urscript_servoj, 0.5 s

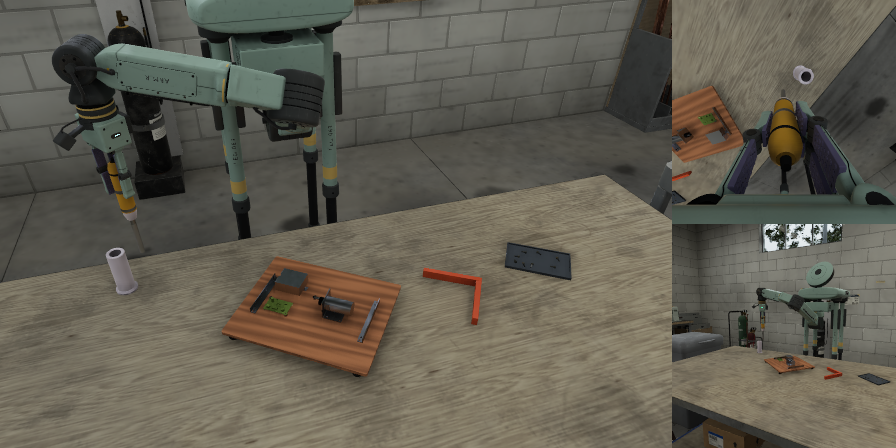R joints 1 117 73 98 59 101 -50, 473 -382 283, -2 1 -100, -83 -56 2, 29. Torso joints 612. Base. Camera 1392 -207 779, -78 22 -58, 28 96 -1
servoj([0.0153, 2.0407, 1.2809, 1.7036, 1.0352, 1.7633, -0.8725])
rq_move(194)
set_torso([0.612])
set_base([0.000, 0.000, 0.0000])

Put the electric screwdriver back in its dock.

servoj([0.2090, 1.9637, 1.3393, 1.6372, 1.1411, 1.7476, -0.9629])
rq_move(255)
set_base([0.000, 0.000, -0.0001])
